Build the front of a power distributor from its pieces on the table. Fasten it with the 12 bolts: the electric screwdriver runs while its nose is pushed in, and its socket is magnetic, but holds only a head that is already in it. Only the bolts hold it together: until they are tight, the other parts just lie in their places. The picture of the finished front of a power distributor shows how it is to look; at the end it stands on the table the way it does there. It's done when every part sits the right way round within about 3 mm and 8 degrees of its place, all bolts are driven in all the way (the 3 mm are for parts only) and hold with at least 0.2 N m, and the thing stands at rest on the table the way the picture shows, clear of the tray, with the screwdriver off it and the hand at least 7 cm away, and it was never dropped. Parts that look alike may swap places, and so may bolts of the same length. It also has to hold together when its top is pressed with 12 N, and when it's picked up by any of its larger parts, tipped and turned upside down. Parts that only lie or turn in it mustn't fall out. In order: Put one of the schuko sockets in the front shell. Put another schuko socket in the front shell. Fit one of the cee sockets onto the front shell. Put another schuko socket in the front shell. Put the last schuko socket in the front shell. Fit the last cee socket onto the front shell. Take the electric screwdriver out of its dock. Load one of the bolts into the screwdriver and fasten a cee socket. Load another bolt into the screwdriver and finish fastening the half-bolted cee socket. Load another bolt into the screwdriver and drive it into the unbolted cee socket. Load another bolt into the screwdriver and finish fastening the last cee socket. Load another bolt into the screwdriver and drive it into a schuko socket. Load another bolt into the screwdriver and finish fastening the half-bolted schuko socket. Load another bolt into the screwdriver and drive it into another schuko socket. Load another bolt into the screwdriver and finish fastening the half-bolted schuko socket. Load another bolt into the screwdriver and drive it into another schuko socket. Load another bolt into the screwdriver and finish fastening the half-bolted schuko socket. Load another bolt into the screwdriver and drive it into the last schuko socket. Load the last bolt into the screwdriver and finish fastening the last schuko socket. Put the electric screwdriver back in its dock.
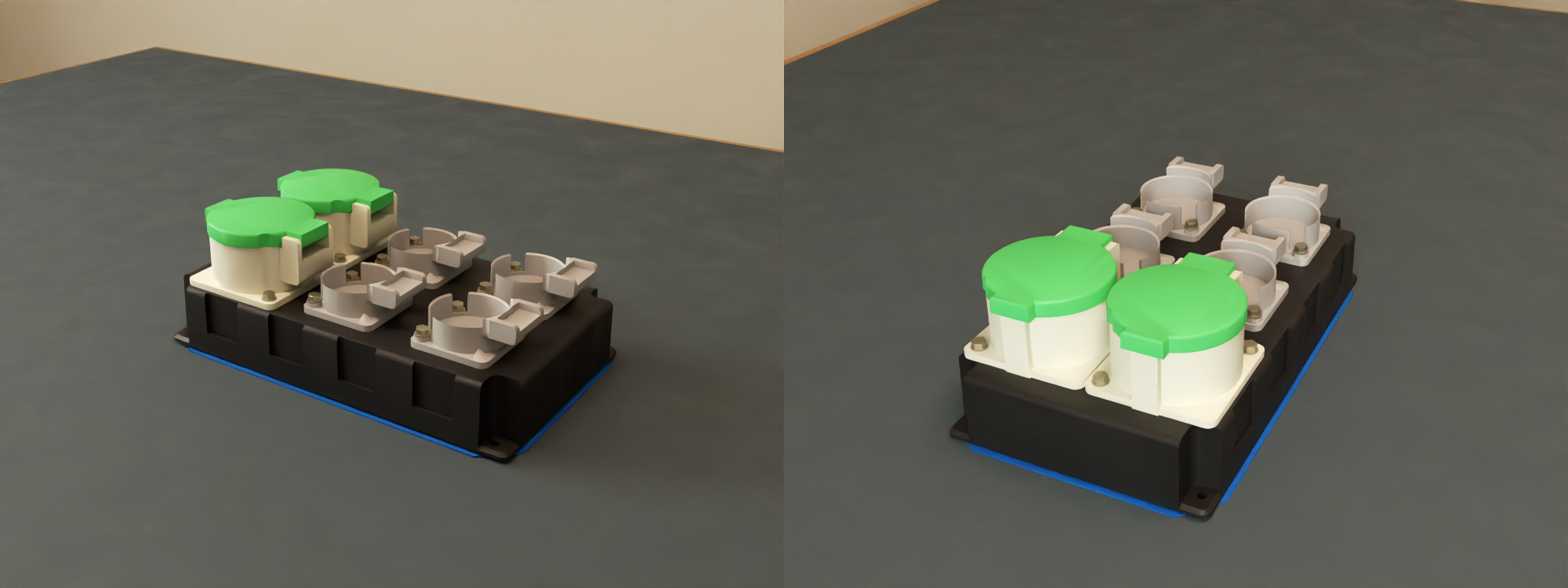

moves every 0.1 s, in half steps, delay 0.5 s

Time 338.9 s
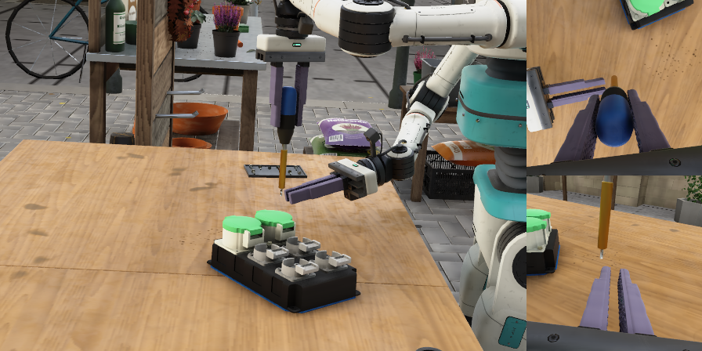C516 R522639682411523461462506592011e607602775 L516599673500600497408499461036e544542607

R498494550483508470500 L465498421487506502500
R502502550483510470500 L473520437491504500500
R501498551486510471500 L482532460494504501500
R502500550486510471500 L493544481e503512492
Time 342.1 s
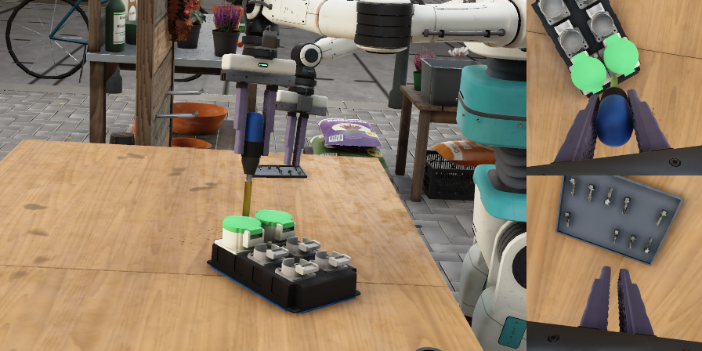C516 R526646772493598479595512528011e600559809 L500606638497598479405491470036e549539592

hold
hold
hold
hold
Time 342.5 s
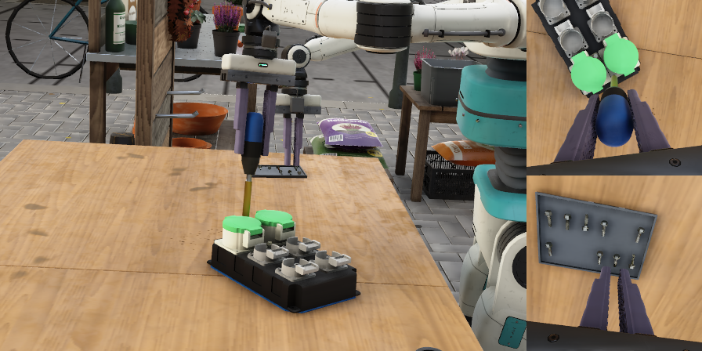C516 R527648778502598482598501517011e595559806 L500606638497598479405491470036e549539592

hold
hold
hold
hold
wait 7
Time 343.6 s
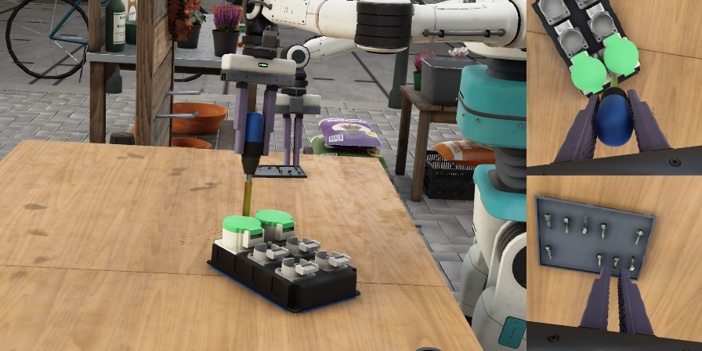C516 R527648778502598483599501517011e595559806 L500606638497598479405491470036e549539592

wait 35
L500498500498500501500
R502506499 L499502498
R502512499500498500500 L501506497
R500518500 L501506497
R499522498
R499520498 L500502500
R500516500 L501502502
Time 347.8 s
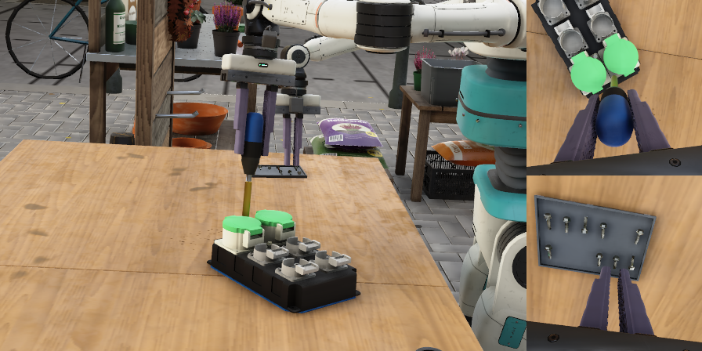C516 R527648778502598483599501517011e595559806 L500606638497598479405491470036e549539592

R500510500
R500504500501500502489 L500502504
L499500503504500498500
L498498496506500499500
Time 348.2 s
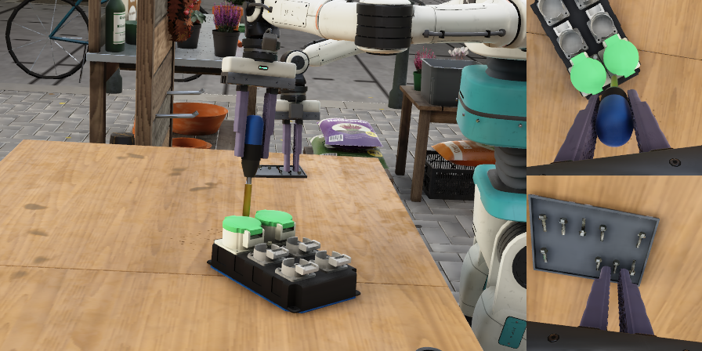C516 R527653778503598483598500518011e594561805 L500607637497598479405491470036e549539592

L497494486514500497500
L497496475521500497500
L495496471523500497500
L497498475521500498500
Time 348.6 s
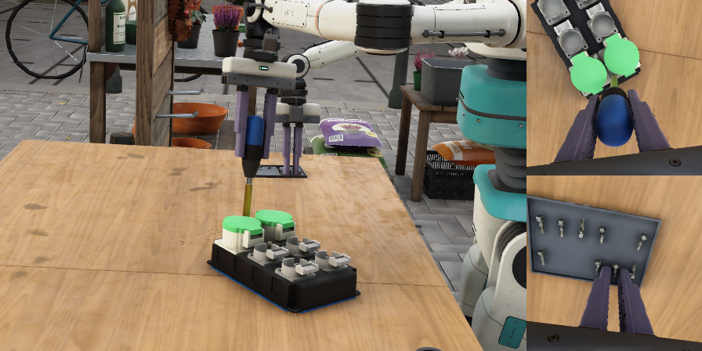C516 R527654778502599483598501518011e594562805 L501608638497598479405491471036e549539592

L497498486
hold
hold
L500498500500500500500
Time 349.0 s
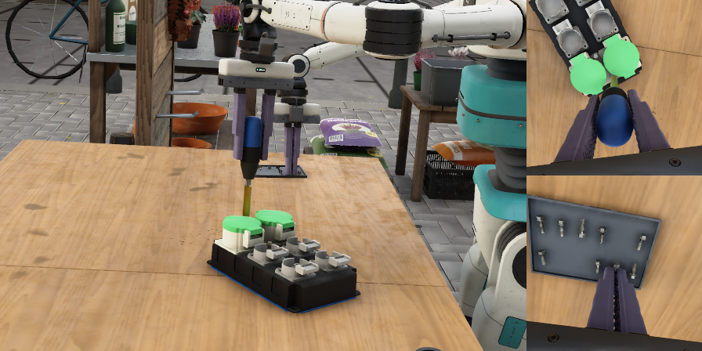C516 R527654778502599483598501518003e594562805 L500607634499599490405496470036e552540587

hold
hold
L500500500
L500506500
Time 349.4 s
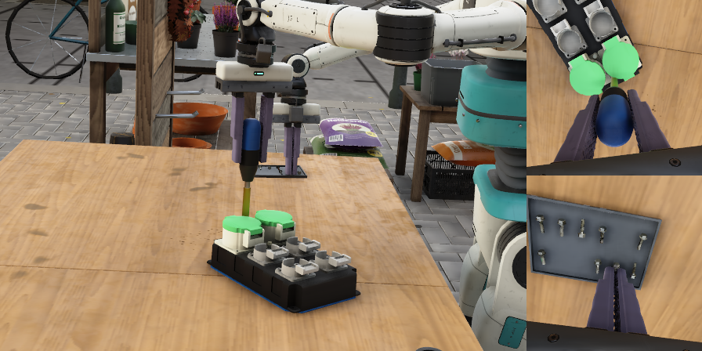C516 R527654778502599483598501518003e594562805 L499608631500600497405499470036e555541581

L500512500
L502514499
L502512499
hold
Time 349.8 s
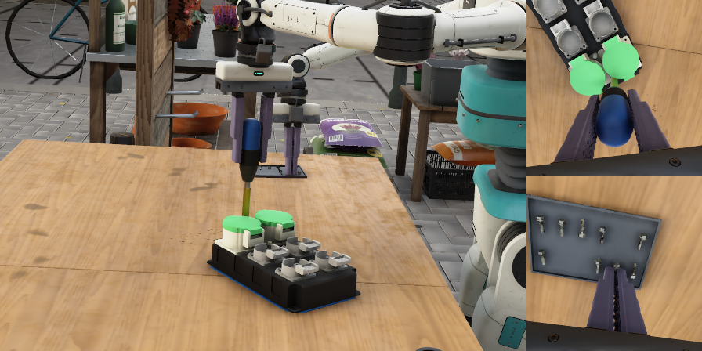C516 R527654778502599483598501518003e594562805 L500608631500600497405499470036e555541581

L502510499
L502508499
hold
L502510499e502518499
